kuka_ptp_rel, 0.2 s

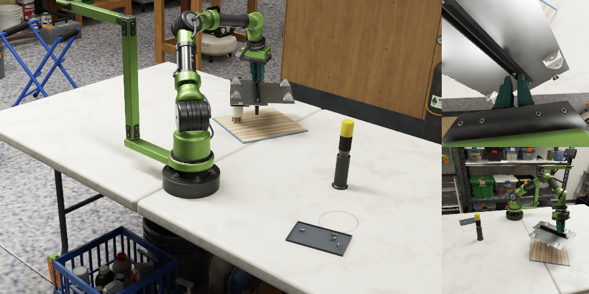R joints -53 49 -63 75 26 78 -41, 529 168 926, 25 4 -97, -17 98 0, 14. Camera -1131 -1054 1618, 69 58 -43, 65 -76 3

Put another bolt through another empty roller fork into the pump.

PTP_REL {A1 -0.05, A2 0.05, A3 -0.08, A4 -0.01, A5 -0.01, A6 0.02, A7 0.26}
GRIP(0.0)
